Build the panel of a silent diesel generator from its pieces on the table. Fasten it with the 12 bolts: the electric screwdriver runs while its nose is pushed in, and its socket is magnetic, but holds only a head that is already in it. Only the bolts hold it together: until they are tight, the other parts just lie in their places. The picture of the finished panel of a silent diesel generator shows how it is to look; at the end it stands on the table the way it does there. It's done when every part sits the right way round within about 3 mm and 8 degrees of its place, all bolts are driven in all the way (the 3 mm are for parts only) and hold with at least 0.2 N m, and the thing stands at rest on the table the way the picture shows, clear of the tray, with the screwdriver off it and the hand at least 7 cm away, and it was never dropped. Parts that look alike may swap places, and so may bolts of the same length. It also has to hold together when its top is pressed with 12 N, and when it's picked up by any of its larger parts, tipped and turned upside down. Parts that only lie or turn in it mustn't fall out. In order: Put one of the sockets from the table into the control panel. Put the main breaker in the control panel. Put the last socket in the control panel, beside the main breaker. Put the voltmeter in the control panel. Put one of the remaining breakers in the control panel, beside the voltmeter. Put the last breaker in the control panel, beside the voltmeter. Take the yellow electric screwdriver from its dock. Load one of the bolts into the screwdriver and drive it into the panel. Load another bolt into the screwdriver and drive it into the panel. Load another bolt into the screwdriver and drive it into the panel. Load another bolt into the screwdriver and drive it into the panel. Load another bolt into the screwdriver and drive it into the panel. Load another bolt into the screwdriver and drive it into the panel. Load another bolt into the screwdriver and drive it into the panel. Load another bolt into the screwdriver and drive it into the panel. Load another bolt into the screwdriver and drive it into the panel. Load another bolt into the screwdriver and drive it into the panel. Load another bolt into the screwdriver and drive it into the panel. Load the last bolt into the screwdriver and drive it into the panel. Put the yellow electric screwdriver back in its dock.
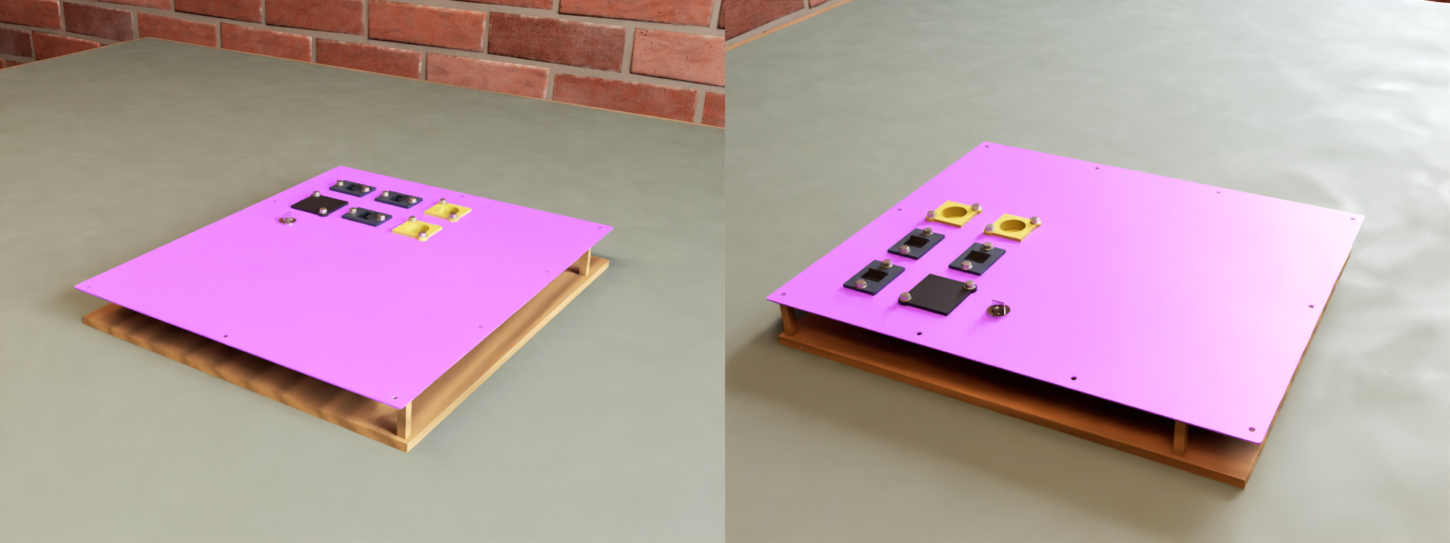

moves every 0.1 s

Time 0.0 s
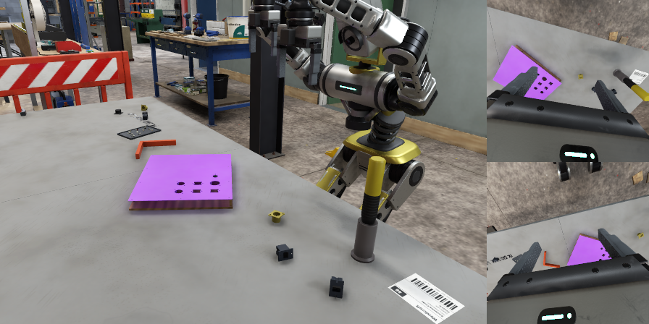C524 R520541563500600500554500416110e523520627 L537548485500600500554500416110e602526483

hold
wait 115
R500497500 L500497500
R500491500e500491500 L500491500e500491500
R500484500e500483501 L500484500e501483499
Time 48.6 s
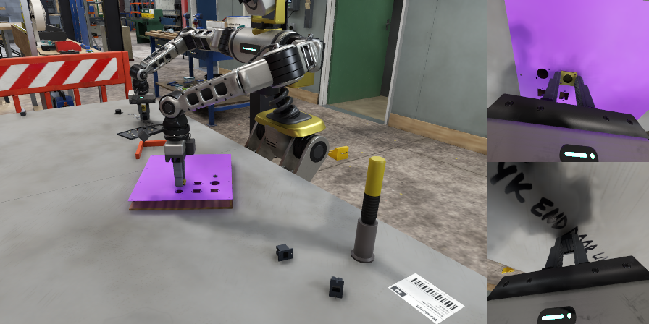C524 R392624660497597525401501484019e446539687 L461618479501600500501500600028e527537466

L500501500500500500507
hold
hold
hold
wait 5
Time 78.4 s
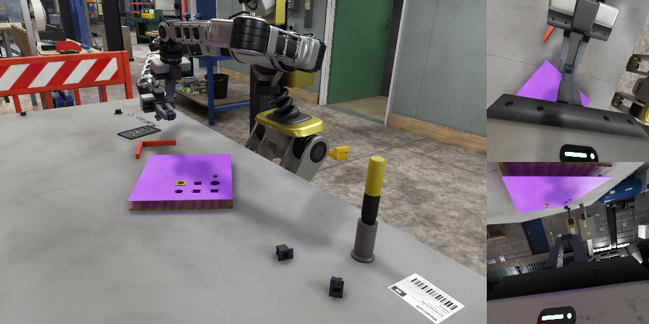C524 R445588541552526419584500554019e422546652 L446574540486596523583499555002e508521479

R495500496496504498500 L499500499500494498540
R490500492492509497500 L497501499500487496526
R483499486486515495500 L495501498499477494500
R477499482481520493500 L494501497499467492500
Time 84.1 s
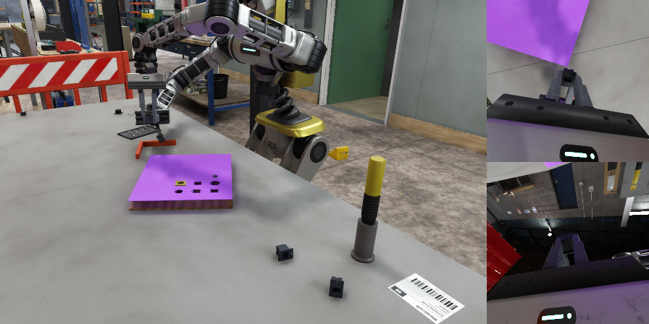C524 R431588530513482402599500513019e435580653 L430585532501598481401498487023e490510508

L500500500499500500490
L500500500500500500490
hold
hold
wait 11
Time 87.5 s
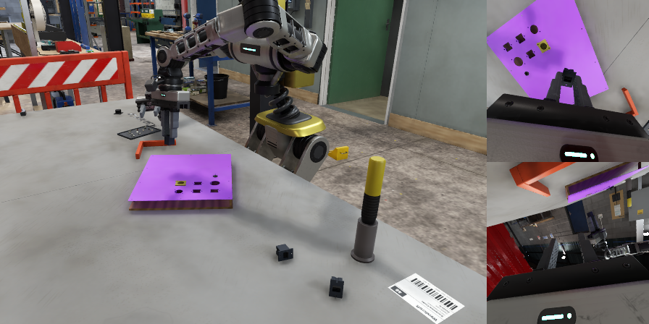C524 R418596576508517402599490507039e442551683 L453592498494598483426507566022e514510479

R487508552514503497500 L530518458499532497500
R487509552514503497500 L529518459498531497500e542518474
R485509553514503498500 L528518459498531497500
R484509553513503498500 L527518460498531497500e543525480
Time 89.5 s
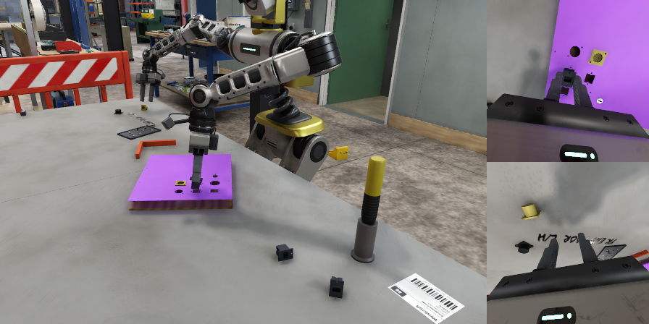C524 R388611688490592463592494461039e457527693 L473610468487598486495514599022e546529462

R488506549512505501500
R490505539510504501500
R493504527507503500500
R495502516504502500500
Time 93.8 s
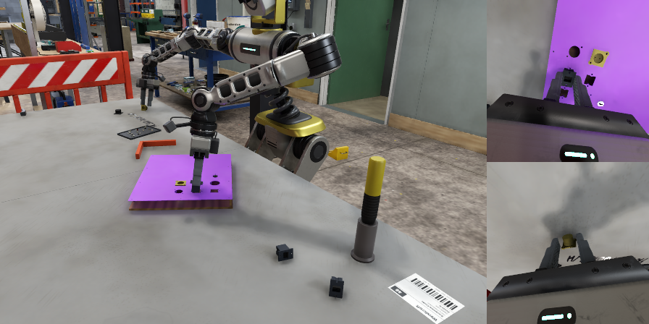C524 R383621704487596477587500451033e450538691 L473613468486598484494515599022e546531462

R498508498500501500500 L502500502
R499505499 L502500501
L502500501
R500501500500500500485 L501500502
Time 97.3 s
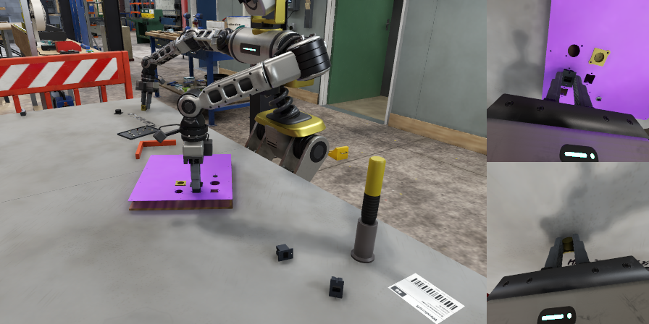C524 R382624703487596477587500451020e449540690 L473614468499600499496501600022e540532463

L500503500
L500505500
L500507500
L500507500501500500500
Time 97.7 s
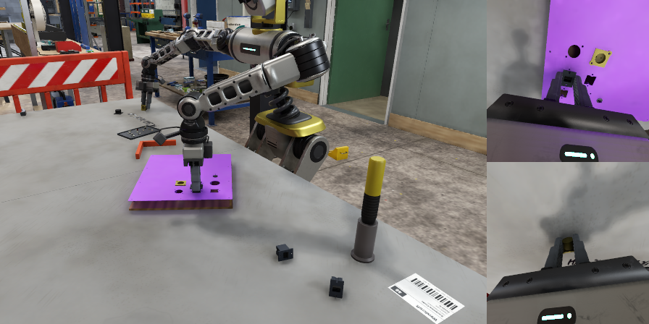C524 R382624703487596477587500451020e450540690 L473616468500600500496500600022e540533463

L500506500
L500503500
L500502500500500500514
L500501500500500500508
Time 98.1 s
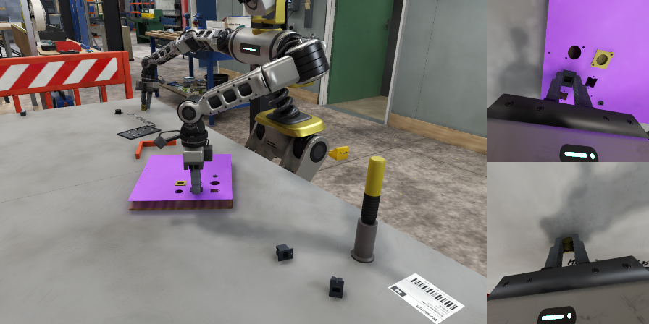C524 R382624703487596477587500451020e449540690 L473618468500600500496500600023e539534463

hold
hold
hold
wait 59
R500498500 L500499500
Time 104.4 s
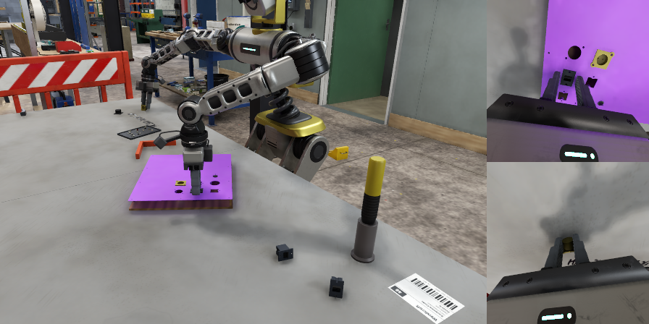C524 R382624703487596477587500451020e449540690 L473618468500600500496500600030e539534463

R500495500 L500496500
R501489499 L499490501
R503481496500499500500 L498483505501501500500
R505476490499498499500 L496477512503504500500e499488501
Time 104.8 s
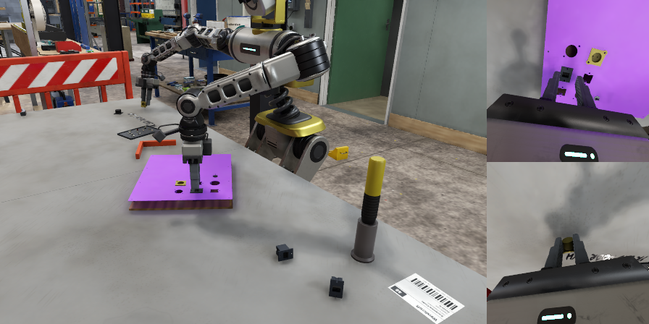C524 R383619702487596477587500451020e451536691 L473614469500600501496499600030e540532463

R509477479498496497500e510483505 L492474523505507499500
R513482468497493495500 L486474533507510499518e487490504
R519488458496491492500 L483477542510513499500
R521489453494491492500e506489503 L480478546511515501500
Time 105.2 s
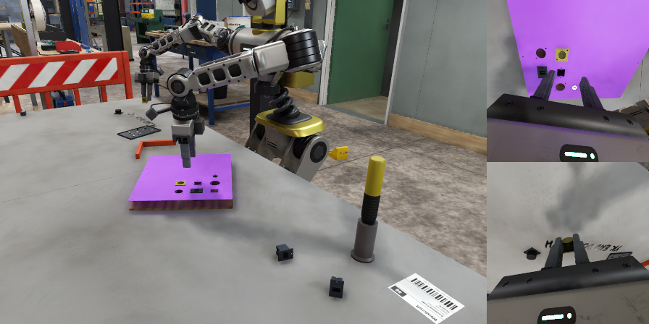C524 R390611687498596472591490461020e455528692 L467602484502599513513487598048e535528464

R522493449494490492500 L480482548512515501500
R521491448494490492500 L479480548512515502500
R522491448494490491500 L480481546512515502500
R521492449493490492500 L480480546512514503500
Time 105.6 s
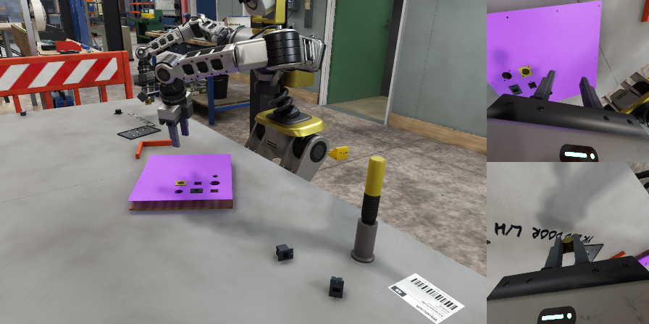C524 R398607665514592464594477476020e456526693 L458594504504596529535471589048e525528467

R521494449493490492500 L480478547512514503500
R521495449492490492500 L480477547512514504500
R521495449492490493500 L480478547512514505500e475500514
R521493449492491493500 L482480545512513505500
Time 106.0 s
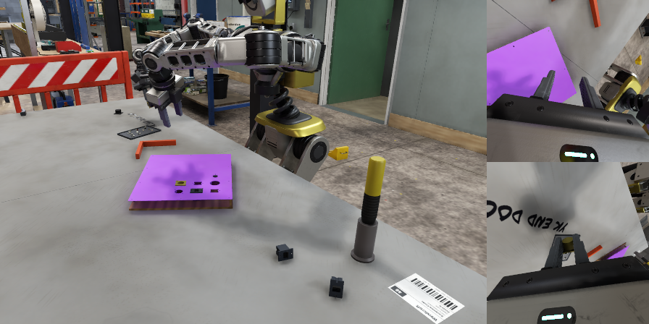C524 R406605646527587459594466491020e454530692 L451585522506590543551461576048e515528473

R521492448492491493500 L484481541511511505500
R521491448492491492500 L487485533509509504500
R521491448491491493500 L490490522506506503500
R521492449491491493500 L494494512504504502500
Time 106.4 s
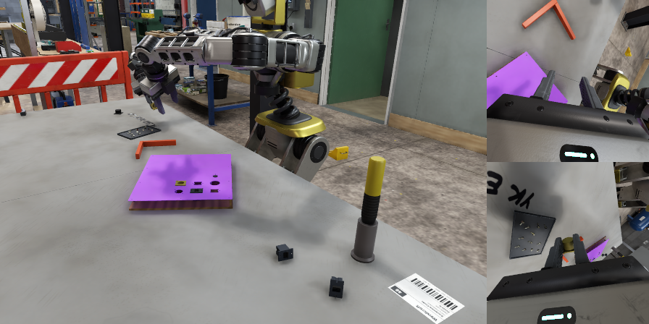C524 R416601622543577453589456510020e449539690 L445578537508584553564455562048e507530478

R520492449491491493500
R520492448491492493500 L499500501
R520492448491492493500
R520492449490492493500e483527476
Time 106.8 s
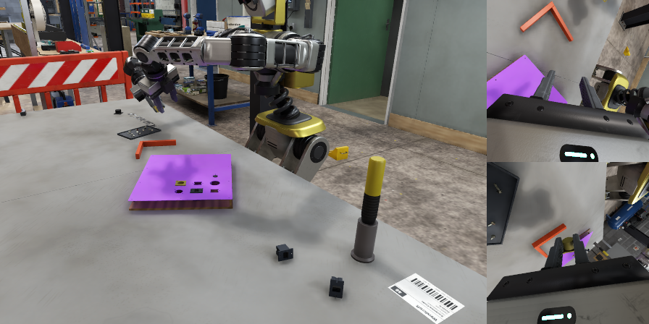C524 R425598600557565450582449527020e442552682 L445578538508584554565454561048e506530478

R519492449490493494500
R519493449490493494500
R520493449490493493500
R520492450489494493500
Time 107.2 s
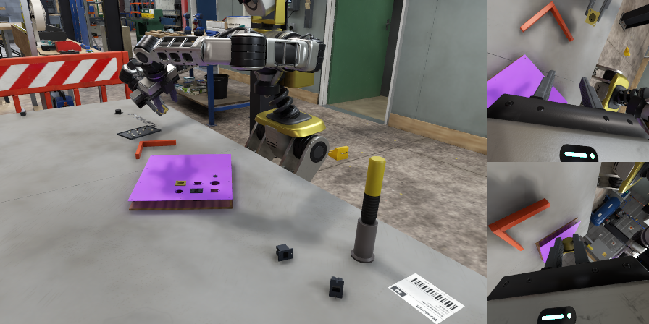C524 R433594578568552448573447543020e435564669 L445578538508584554565454561048e506530478

R520491450489494494500
R520490451489494494500
R521490451489494493500
R520490453489495494500
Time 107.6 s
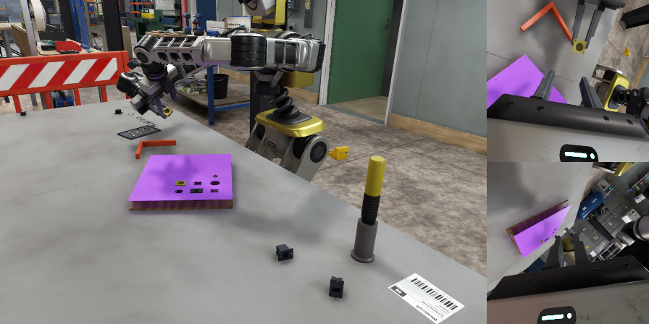C524 R441590557577536448563449558020e431573652 L445578538508584554565454561048e506530478

R518491458491496495500
R515493466493496496500
R510495477494497497500
R505497486496499498500
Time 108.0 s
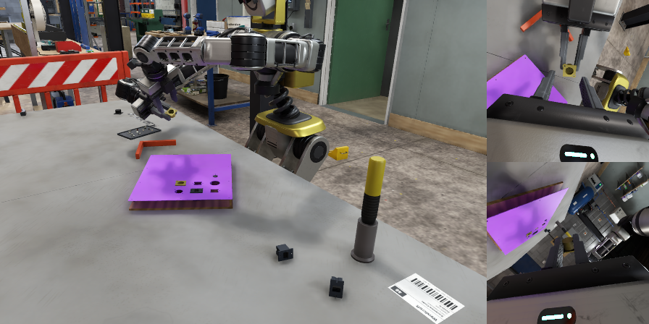C524 R446588545582528449557451566020e430578639 L445578538508584554565454561048e506530478

hold
hold
hold
hold
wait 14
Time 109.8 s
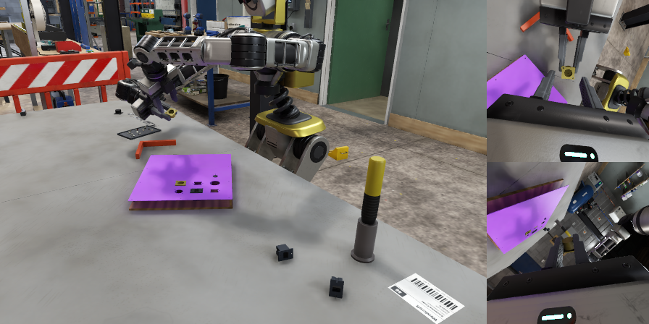C524 R447587543582526449557452566020e430579638 L445578538508584554565454561048e506530478

L501500500500500500494
L501502501
L501504502500499501500
L502508504
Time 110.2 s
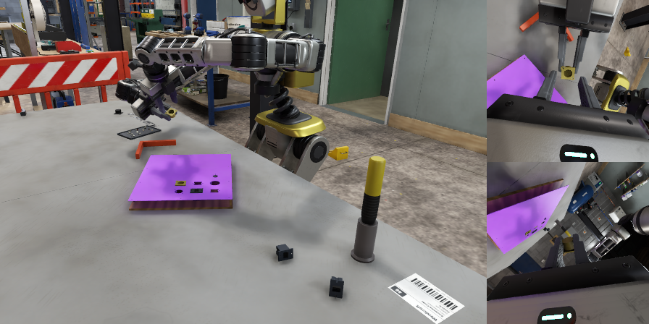C524 R447587543582526449557452566020e430579638 L445579538507584554565455561042e507530478

L502510506501499500500
L502511507501499500500
L501510507
L501508505
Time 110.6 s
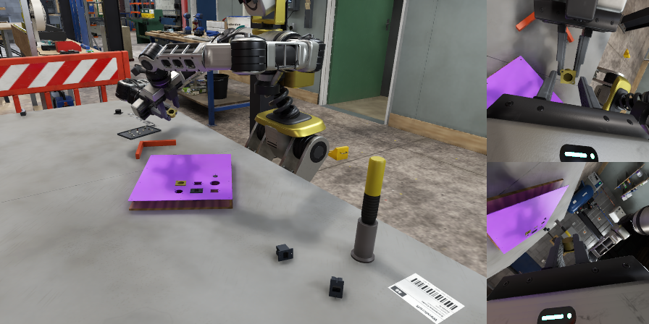C524 R447587543582526449557452566020e430579638 L446584541506583555564454562042e507532478

L500505504
hold
hold
L500500500500500500483
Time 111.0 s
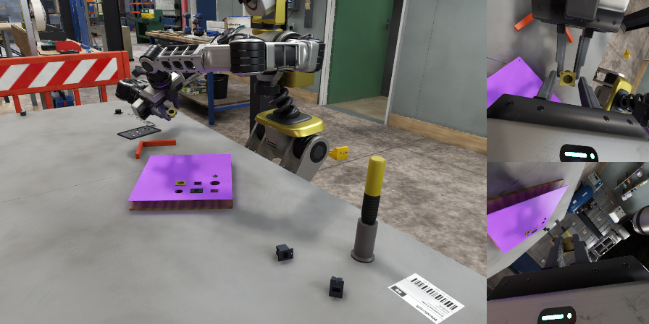C524 R447587543582526449557452566020e430579638 L446585542506583555564454562038e506533478

hold
hold
hold
hold
hold
L500500500500500500490
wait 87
R500499500500499499500
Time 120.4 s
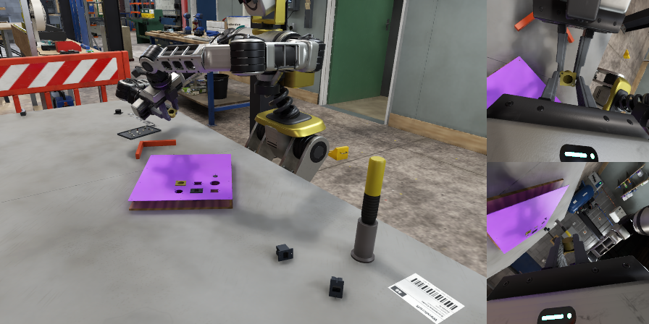C524 R447587543581526448558452566020e430579638 L446585542506583555564454562033e506533478

hold
hold
R500500500
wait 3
L500500500500500501515
hold
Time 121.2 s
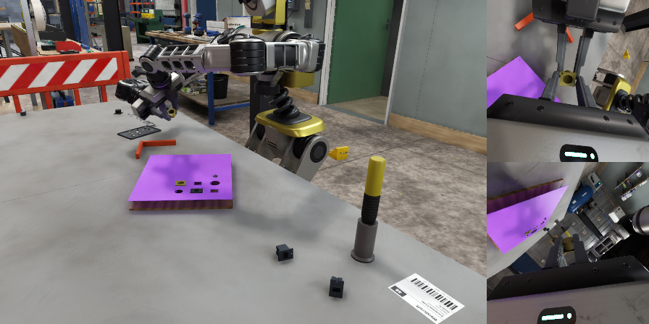C524 R447587543582526449557452567020e430579637 L446585542506583555563454562040e506533478

hold
L500500500
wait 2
L500499499
L500496498
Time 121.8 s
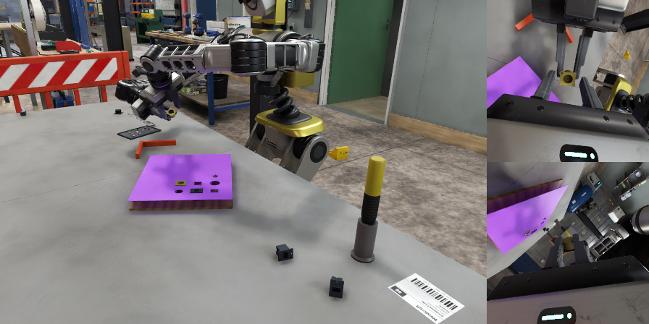C524 R447587543582526449557451567020e430579637 L446585542505583555564455562048e507533478

L499493496500498498500
L499491494499494495500
L500492494499486491500
L500493495498478486500
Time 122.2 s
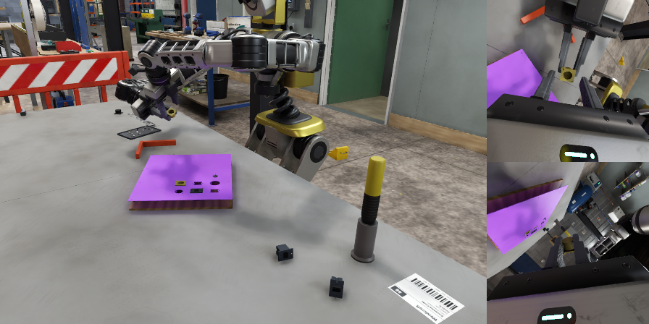C524 R447587543582526449557452567020e430579637 L446581539506583555549450571048e507531477

L500495496498471481500
R500500500500501500500 L499497498498466478500e500485503
L499498499497464476500
L500497499497463475500
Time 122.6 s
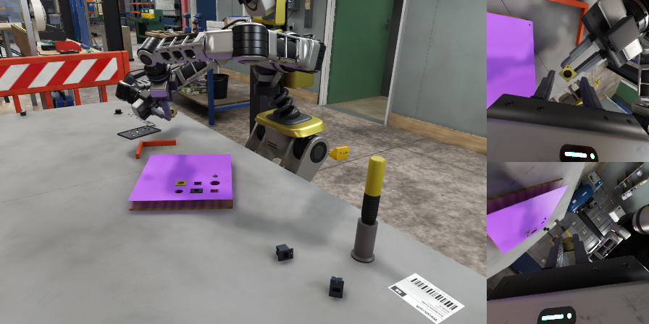C524 R447587543582526448557452566020e430579638 L446580538506584554492446584048e507525478

L500497499497463476500
L500498498497463476500
L500499499498465477500
L500499499498468480500
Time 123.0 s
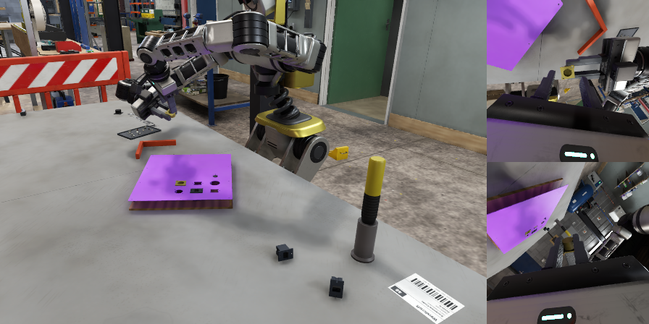C524 R447587543582526448557452566020e430579638 L445579538506584554435462566048e507520480

L500499499498475484500
L500499499499483489500
L500500499499491494500
hold
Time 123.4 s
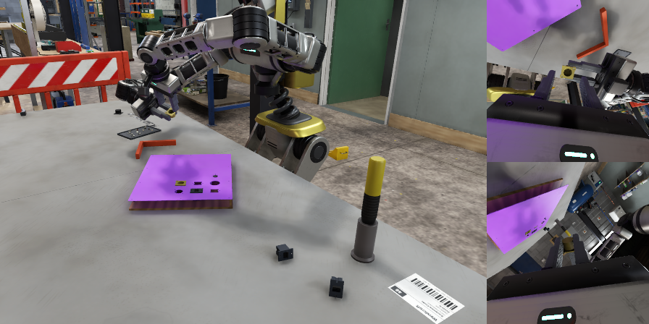C524 R447587543582526448557452566020e430579638 L445578537506584554418474550048e508517481

hold
L500500501500500500500
hold
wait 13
L500500500500500500494
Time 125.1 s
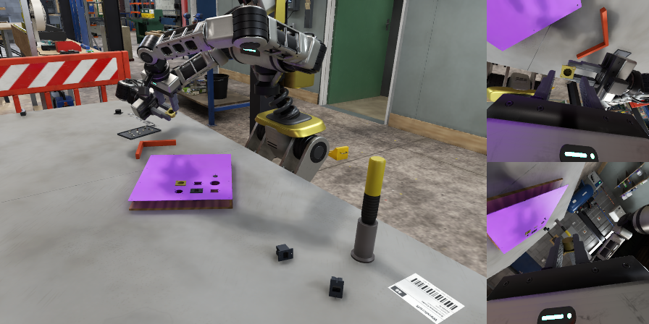C524 R447587543582526448557452566020e430579638 L446578538506584554418474550046e507517481

L500502501
L500505503500501500500
L501509506500501499500
L501510507500501499500
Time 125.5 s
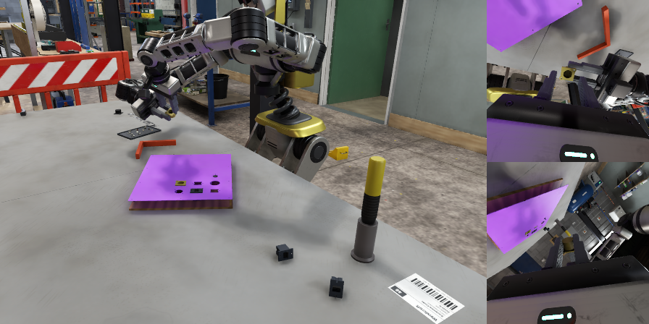C524 R447587543582526448557452566020e430579638 L446581539507584554418474551042e506518481

L502511507
L502510505
L501507504
L500503502
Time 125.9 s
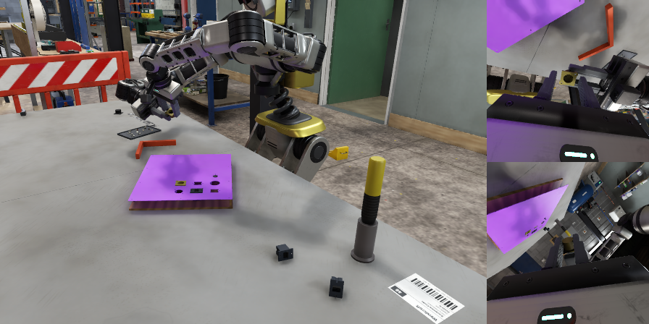C524 R447587543582526448557452566020e430579638 L446584541507584554418474551042e505519482

L500501501
L500500500500500500484
hold
hold
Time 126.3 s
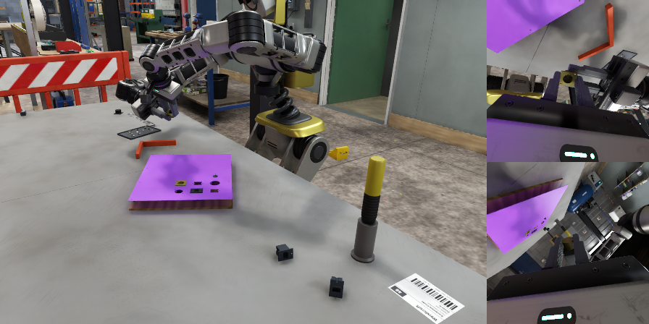C524 R447587543582526448557452566020e430579638 L446585542507584554418474551029e505519482

hold
hold
hold
L500500500500500500490
L500500500500500500490
L500500500500500500490
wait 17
R500500500500500500516
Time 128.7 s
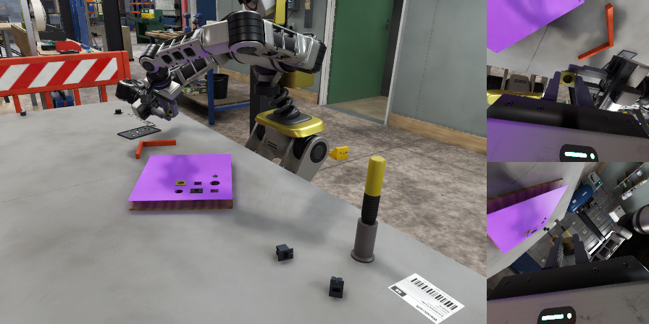C524 R447587543582526448557452566020e430579638 L446585542507584554418474551028e505519482

hold
hold
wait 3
R499500500
R497499502 L500498499
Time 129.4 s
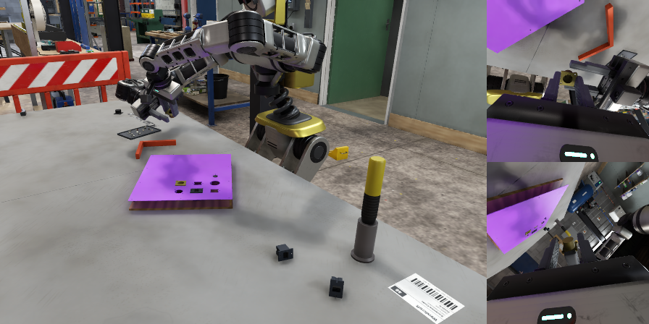C524 R447587543582526448557451566036e430579638 L446585542507584554418474551028e505519482

R493498504 L500495496500501500500e501494501
R486497510501500502500 L501494488498503501500
R481498517502499504500 L502496479496505503500
R475501526503499507500 L505502466492509506500
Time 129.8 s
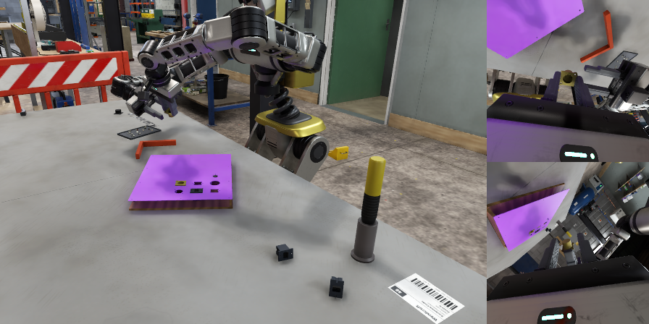C524 R440587549581530449558453566036e429576640 L447583535507586550422474557028e507517481

R472506534504499511509 L508509456489513508500
R472510541506498515500 L511515450486517509500
R473512544508497518500 L513518447485519508500
R473513547508496519500 L513519445484520508500
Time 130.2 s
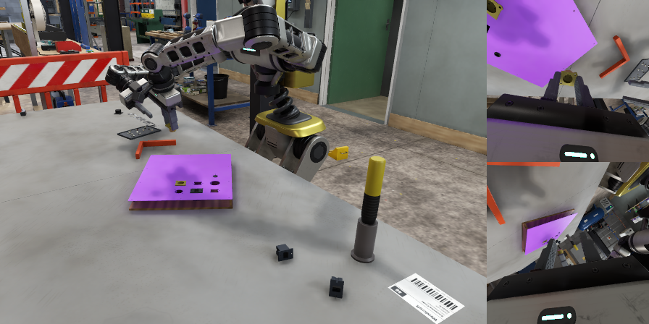C524 R430590564574549454566459564045e427569650 L451588516506594533439477576028e513516477

R471514549508496519500 L512519445484520507500
R471514550508496518500 L512519446484520505500
R471513550508496518500 L513519447484521504500e513498493
R470512550509496518500e507486523 L513519448483521503500
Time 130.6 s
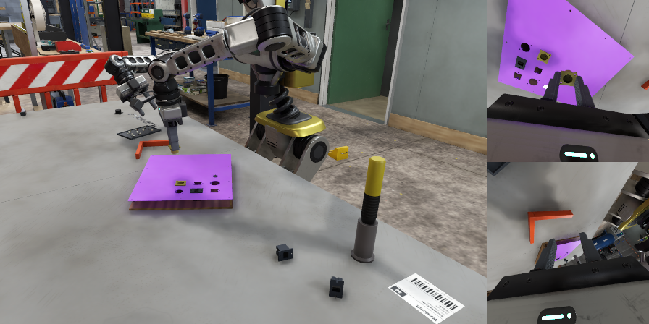C524 R416596588558574467572472563045e429561661 L457597490504600506471495595028e520517473

R470511549509496518500 L513518450484521502500e514509491
R470511549509496518500 L512519453485519501500
R470510549510495518500 L510520458487516500500e513519489
R470510549510495518500 L507519469490511499500
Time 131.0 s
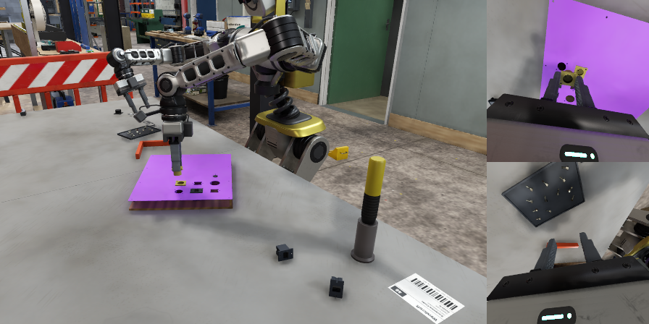C524 R403601609538591481574482565045e432556670 L461605471501599485496515599028e525522469

R469511548510496518500 L504518480494507499500
R469511548510495518500 L501513491
R469509548510495518500 L500509497499501500500
R469509549510495517500
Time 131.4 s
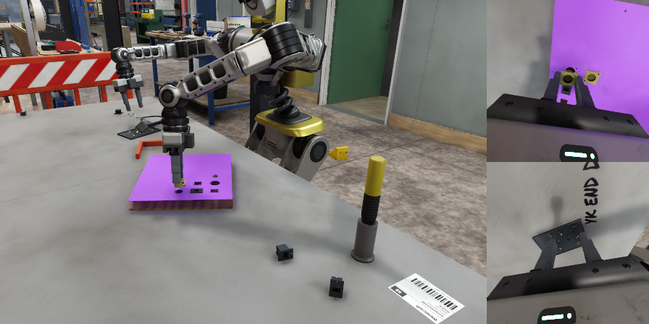C524 R390605629514599497573492568045e437550677 L462611468501598481501519598028e525525468

R469510550510495517500
R468509551511495517500 L500500501
R467508551511495517500
R467507550511495517500
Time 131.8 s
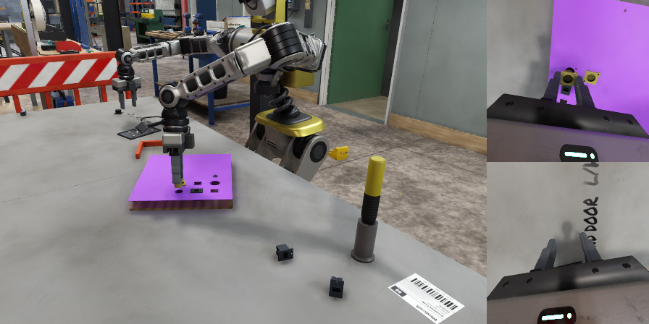C524 R377609651489599513568498573045e442546683 L461611468501598481501519598028e525525468

R468507549512495517500
R468506548512496517500
R469506548511496516500
R472506544511496515500
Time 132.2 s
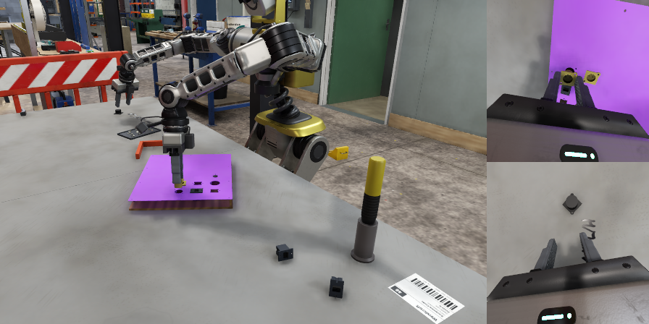C524 R364611672466590528564500577045e445543686 L461611468501598481501519598028e525525468

R476504538510496513500
R483503526507497509500
R490502516504499506500
R495501507
